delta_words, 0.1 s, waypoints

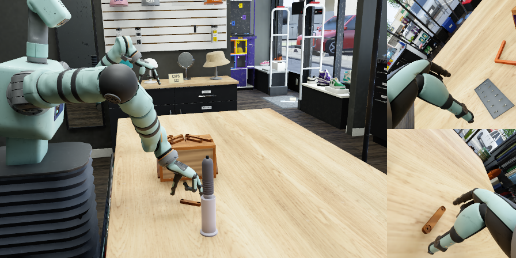R -33 505 1063, 0 100 0, 95 0 -32, 60, tips 13 -10 103, 13 88 104, 6 37 62. L -209 252 1704, 3 100 -1, -99 3 -10, 55, tips 12 7 104, 12 -86 105, 5 -37 62. Base. Camera 543, -1 27 96, 100 3 0

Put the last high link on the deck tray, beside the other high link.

R away 3 cw 4 close 1t500500500i500500500m500500499 L near 1 tipaway 0t500500500i500500500m500500500 B500501500
